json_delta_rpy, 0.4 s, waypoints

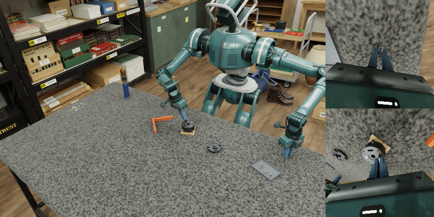R 459 -51 841, -13 32 -94, -32 -91 -27, 4. L 363 496 773, 0 0 -100, -88 48 0, 13. Base. Camera 1412 636 1671, -63 -56 -54, -63 78 -7

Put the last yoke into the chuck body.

{"right": {"position": {"x": -0.3, "y": -1.9, "z": -2.3}, "rotation": {"roll": -0.2, "pitch": 0.2, "yaw": 0.0}, "grip": 0.00}, "left": {"position": {"x": 0.2, "y": -0.1, "z": 0.1}, "grip": 0.00}}
